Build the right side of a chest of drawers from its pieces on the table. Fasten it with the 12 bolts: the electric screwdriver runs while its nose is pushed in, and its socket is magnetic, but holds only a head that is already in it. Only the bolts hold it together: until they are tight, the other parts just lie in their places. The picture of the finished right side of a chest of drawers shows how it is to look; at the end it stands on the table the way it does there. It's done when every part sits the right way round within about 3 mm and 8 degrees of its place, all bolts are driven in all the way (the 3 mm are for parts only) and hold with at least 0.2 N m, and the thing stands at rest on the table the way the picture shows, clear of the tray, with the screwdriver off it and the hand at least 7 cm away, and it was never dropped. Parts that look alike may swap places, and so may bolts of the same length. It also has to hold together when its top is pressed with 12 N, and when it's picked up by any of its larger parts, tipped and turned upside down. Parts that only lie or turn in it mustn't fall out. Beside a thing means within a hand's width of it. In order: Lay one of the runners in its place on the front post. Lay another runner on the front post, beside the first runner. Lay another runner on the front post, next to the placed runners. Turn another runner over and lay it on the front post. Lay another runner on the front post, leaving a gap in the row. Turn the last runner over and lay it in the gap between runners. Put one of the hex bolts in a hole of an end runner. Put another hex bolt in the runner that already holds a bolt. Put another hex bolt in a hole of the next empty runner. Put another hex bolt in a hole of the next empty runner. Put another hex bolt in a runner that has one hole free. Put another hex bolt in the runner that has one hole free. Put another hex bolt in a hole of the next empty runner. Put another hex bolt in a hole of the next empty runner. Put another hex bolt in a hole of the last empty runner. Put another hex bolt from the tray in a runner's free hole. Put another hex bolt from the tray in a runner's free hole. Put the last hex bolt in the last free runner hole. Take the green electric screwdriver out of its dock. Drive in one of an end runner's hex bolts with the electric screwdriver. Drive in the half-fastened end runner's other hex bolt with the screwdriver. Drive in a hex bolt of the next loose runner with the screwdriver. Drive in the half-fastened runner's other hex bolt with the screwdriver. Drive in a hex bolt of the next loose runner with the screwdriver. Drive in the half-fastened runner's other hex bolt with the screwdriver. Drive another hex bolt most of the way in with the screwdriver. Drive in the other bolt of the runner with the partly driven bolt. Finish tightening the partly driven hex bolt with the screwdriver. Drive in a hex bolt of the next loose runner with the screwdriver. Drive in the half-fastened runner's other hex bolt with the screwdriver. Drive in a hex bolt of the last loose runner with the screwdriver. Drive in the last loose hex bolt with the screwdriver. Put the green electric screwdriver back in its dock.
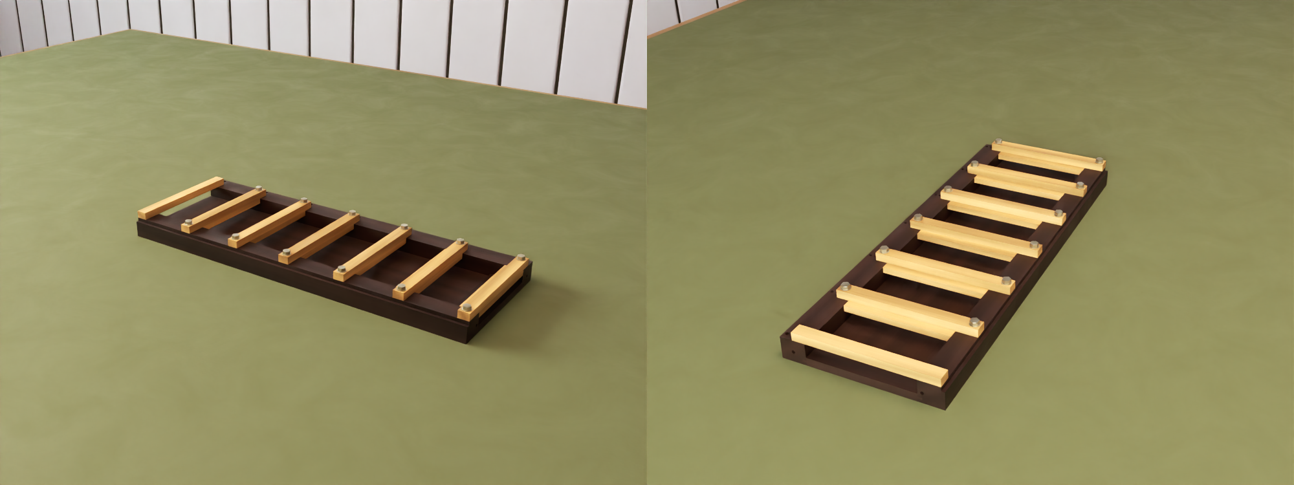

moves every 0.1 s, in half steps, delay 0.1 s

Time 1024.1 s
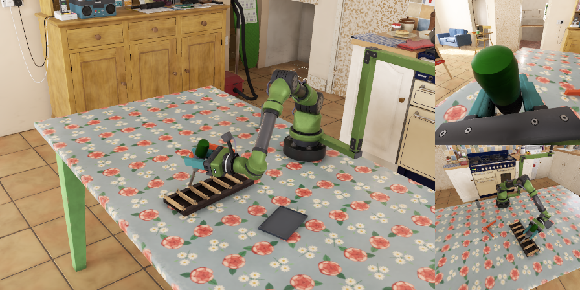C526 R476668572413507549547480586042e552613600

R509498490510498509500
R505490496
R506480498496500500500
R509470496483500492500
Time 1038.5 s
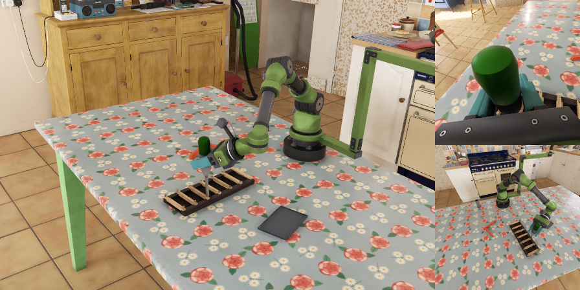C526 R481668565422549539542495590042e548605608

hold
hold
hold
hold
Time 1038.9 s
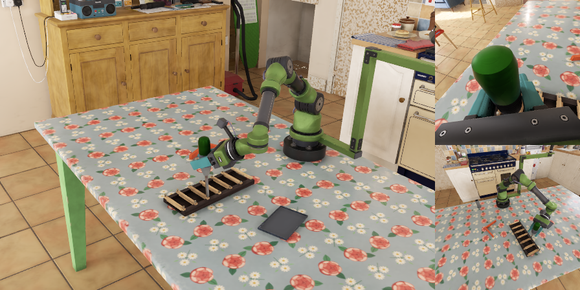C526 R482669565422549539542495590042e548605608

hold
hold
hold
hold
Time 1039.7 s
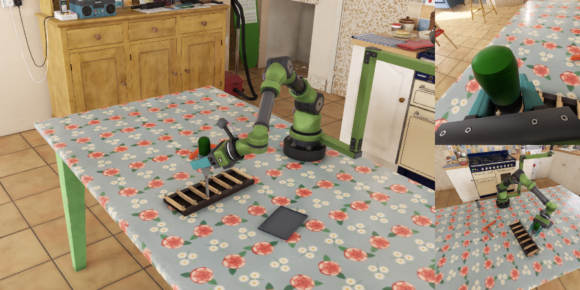C526 R482669565422549539542495590042e548605608

hold
hold
hold
hold
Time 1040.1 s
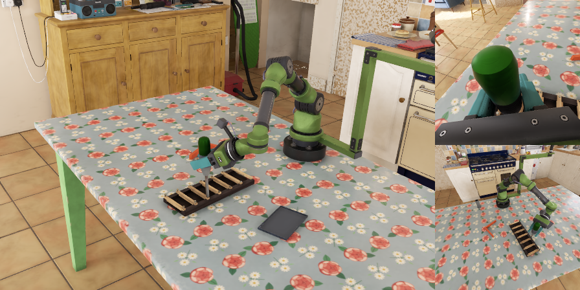C526 R482669565422549539542495590042e548605608

hold
hold
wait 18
R500508500
R500510500
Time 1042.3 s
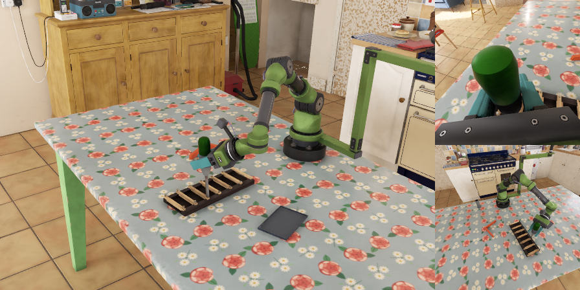C526 R481669565422549539542495590042e548605608

R501510502
R503510501499500503500
hold
R500508500499500503500
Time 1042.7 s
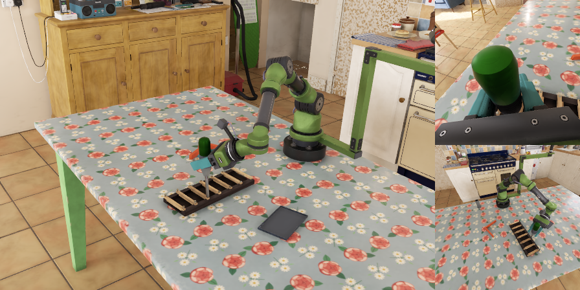C526 R482669565422549539542496590042e548605608

R501508502
R501508502499502503500
R503510501498502505500
R503510501
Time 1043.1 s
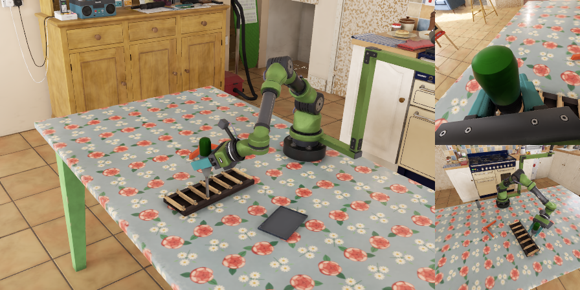C526 R482669566422548539543496590042e549605608

R503508501
R503510501497500503500
hold
R503510501499500503500
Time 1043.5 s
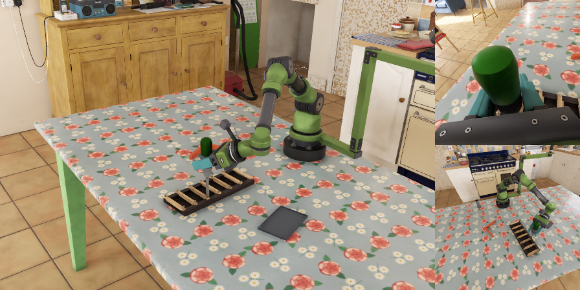C526 R483669566421547539543498590042e549604608

R503510501499500503500
R503510501499500503500
R501510502499500503500
hold
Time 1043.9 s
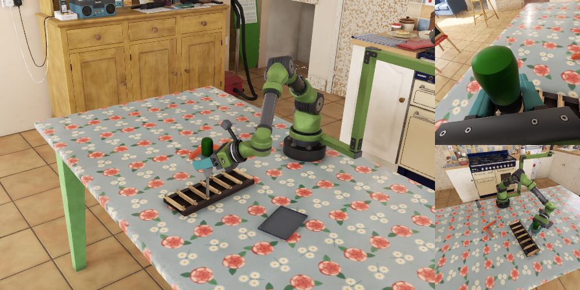C526 R483669566420546538543499590042e549604608

R501510502e491506499
hold
R500508500
hold
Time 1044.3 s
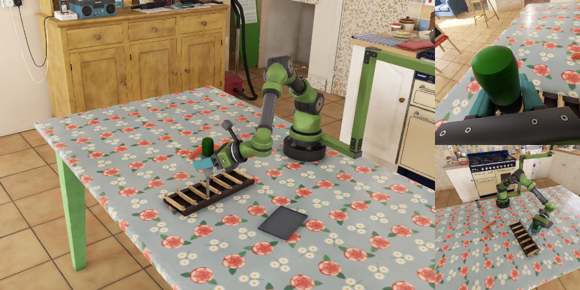C526 R483669566420545538543499590042e549604608

hold
hold
hold
hold
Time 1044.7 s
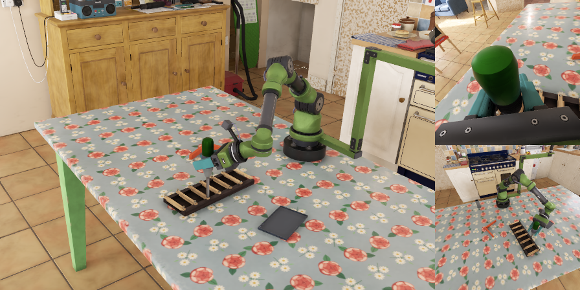C526 R483669566420545538542499591042e549604608

hold
hold
hold
hold
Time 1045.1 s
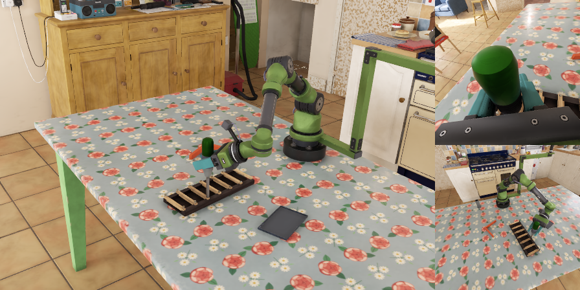C526 R483669566420545538543499591042e549604608

hold
hold
hold
hold
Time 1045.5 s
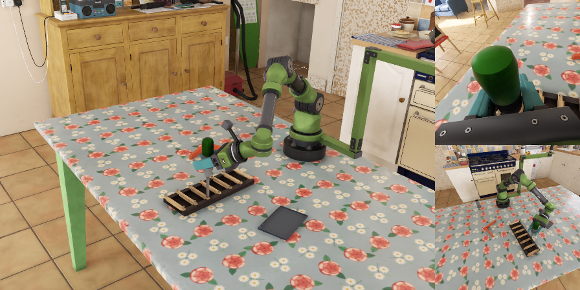C526 R483669566420545538543499591042e549604608

hold
hold
hold
hold
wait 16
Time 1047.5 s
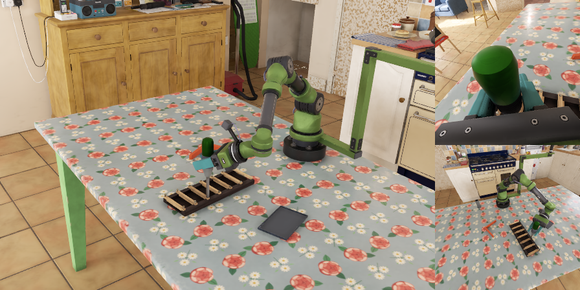C526 R483669566420545538543499590042e549604608

hold
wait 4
R499504503496500500500
R499496507495500498500
R493498514490500491500
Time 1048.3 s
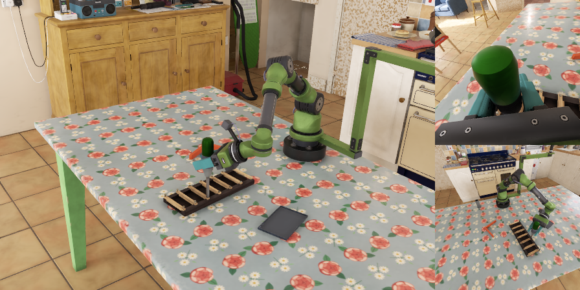C526 R483669566420546538543500591042e549604609

R484506520483502486500
R480510524479502481500
R480512524479500481500
R481514526476500480500
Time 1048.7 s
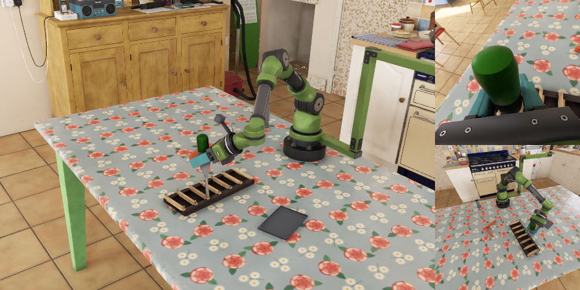C526 R480670570425558532543506590042e545600616

R480516524476500480500
R481516521479500481500
R484514520481500482500
R487510516486500487500
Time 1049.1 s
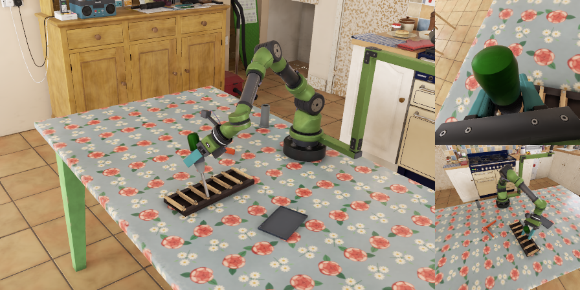C526 R476674575436574520545515588042e540597628

R491504510490500491500
R496494506e492500517
R497482503501500502500
R492468508510500509500
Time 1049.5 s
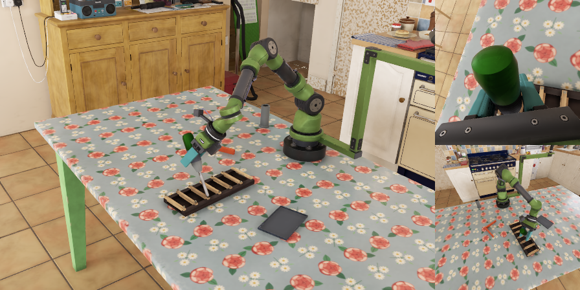C526 R474675577441580514546519587042e537596633

R488456514521500519500
R484456520531500526500
R483464520537500532500
R485476515534500529500
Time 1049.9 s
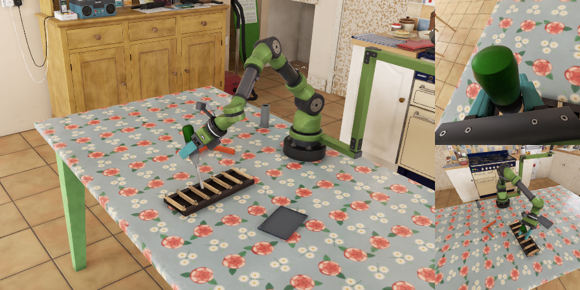C526 R472668579434572522545514588042e541595630

R489490511527500523500
R491498510519500518500
R496504506512500512500
R499504503507500506500
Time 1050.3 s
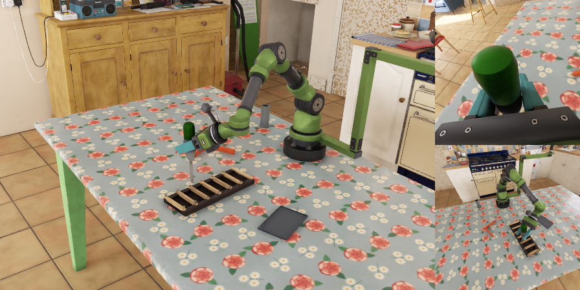C526 R469665583421549537543502590042e544597622

R498506501503500503500
hold
R500502500
hold
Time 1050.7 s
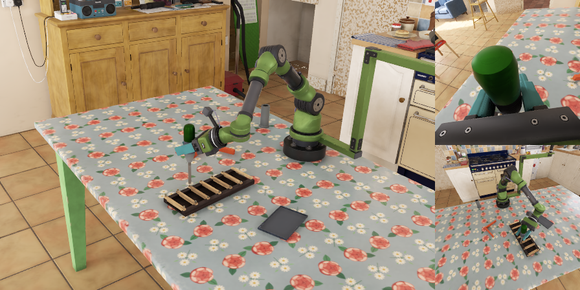C526 R468666583419545538543500590042e544598620

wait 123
R500500500
R501506502
R501508502
R500506500
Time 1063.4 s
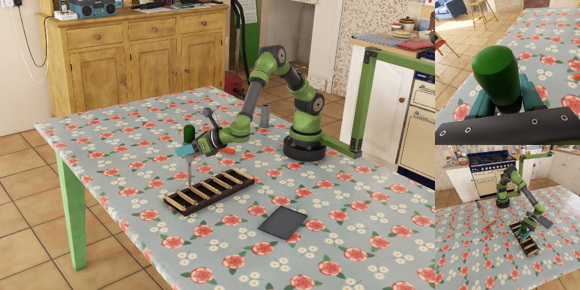C526 R468667584419545538543500590042e543598620

R500504500
hold
hold
hold
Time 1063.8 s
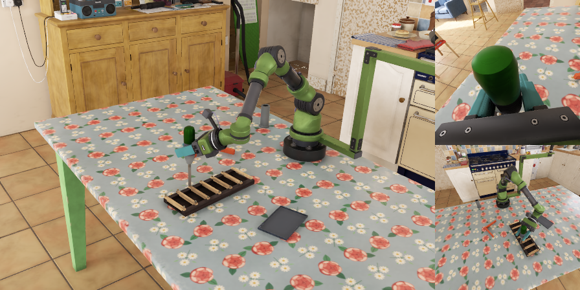C526 R468668584419545538543500590042e543599620

hold
hold
hold
hold
hold
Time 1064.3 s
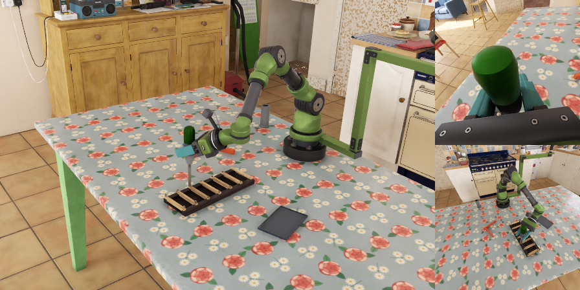C526 R468668584419545538543500590042e543599620

hold
hold
hold
hold
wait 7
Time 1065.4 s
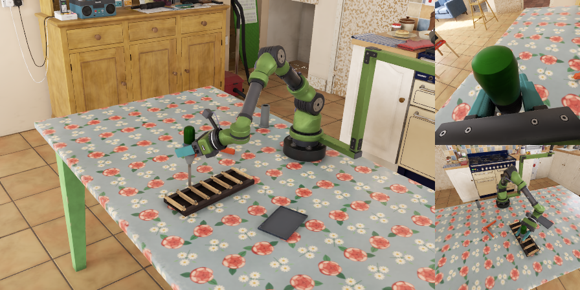C526 R468668584419545538543500590042e543599620

hold
hold
hold
R500502500
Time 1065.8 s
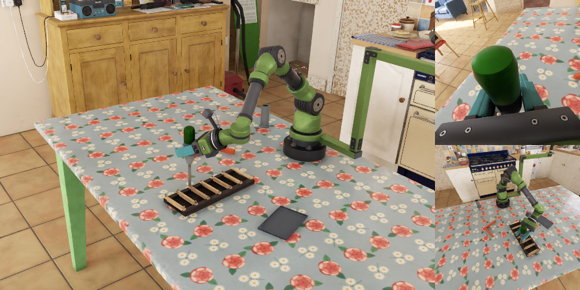C526 R468668584419545538543500590042e543599620

R500508500
R500512500
R499512498
R501512497
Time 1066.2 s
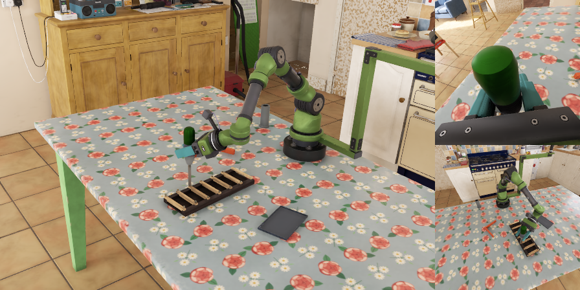C526 R468668584419545538543500590042e543599620

R502512499500500500500
hold
hold
R498508501
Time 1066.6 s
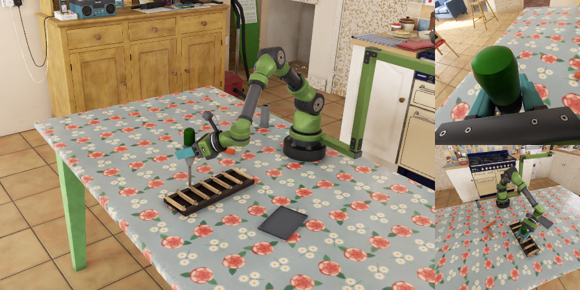C526 R468669583419545538543500590042e543600619

hold
R501508502
hold
hold
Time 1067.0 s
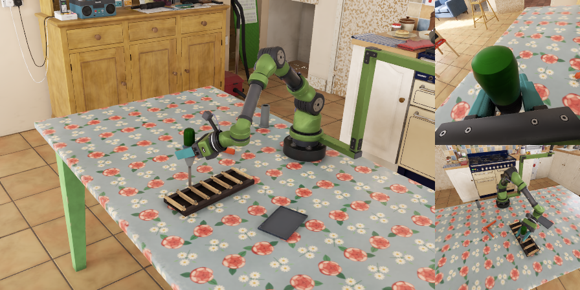C526 R468669583419545538542500591042e543600620

R501510502
hold
hold
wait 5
R501510502
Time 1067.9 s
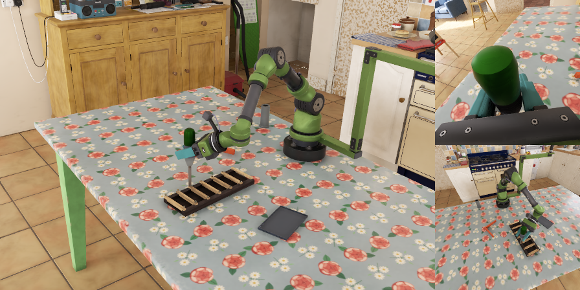C526 R468669583419545538543500590042e543600619

hold
hold
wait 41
R500508500502500499500
R500500496504500500500
